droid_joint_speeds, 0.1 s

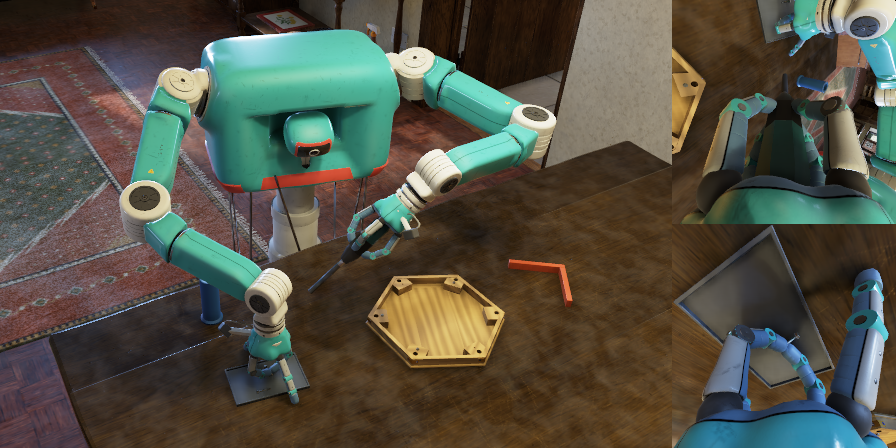R joints 66 34 -73 71 -105 77 119, 528 -183 4, 0 0 -100, -36 93 0, 0, tips 0 -5 111, 86 0 116, 0 6 111, -86 0 117. L joints 73 50 -65 108 -78 51 15, 431 25 217, -2 -70 -72, 64 -56 53, 26, tips 0 20 121, 20 0 122, 0 -20 122, -20 0 122. Torso joints 425. Base. Camera 1527 -386 1104, -77 25 -58, 28 96 4

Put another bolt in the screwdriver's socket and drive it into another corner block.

[0.06, 0.07, 0.04, 0.12, 0.05, 0.09, 0.05, 1.00, 0.000, 0.000, 0.000, -0.023, 0.000, 0.007, 0.000, 0.000, 0.000, 0.010, 0.000, 0.005, 0.00, 0.00, 0.00, 0.00, 0.00, 0.00, 0.00, 0.91, 0.000, 0.000, 0.000, 0.000, 0.000, 0.000, 0.000, 0.000, 0.000, 0.000, 0.000, 0.000, 0.000, 0.000, 0.000, 0.00]
